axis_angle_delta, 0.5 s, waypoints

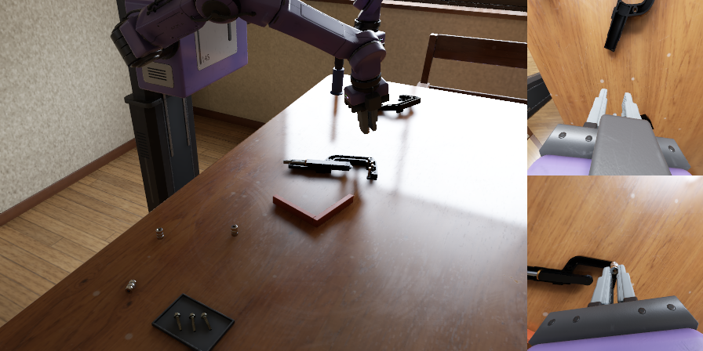R 593 -20 109, 6 26 -96, 70 67 23, 13. L 499 187 167, 0 0 -100, 96 -26 0, 30. Camera 874 -1033 600, -43 73 -53, 87 50 -1

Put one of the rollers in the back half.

right position: 2.5 -2.9 -4.3; rotation: -0.97 0.23 0.03 15.2; gripper: 0.0
left position: 0.0 0.0 0.0; rotation: -0.83 -0.38 -0.42 0.1
